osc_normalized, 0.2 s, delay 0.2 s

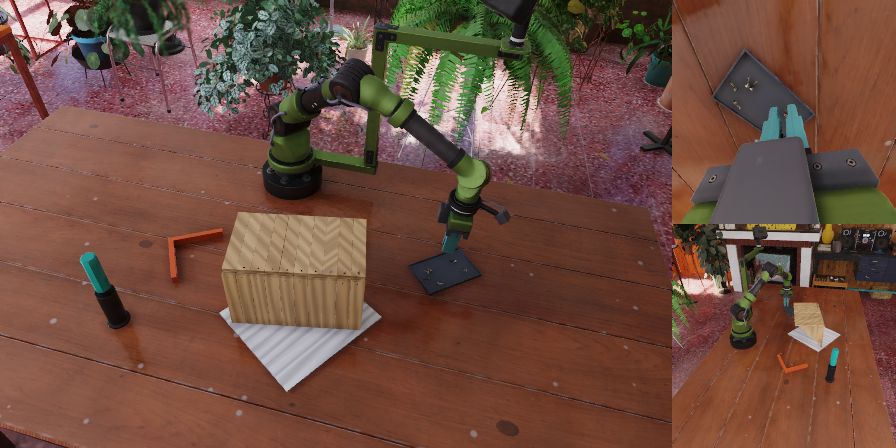R 192 456 59, 0 -5 -100, -100 -6 1, 11. Camera 1028 377 887, -70 -17 -70, -25 97 2

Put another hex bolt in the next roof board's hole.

[0.001, 0.000, -0.017, 0.000, 0.000, 0.000, 0.76]
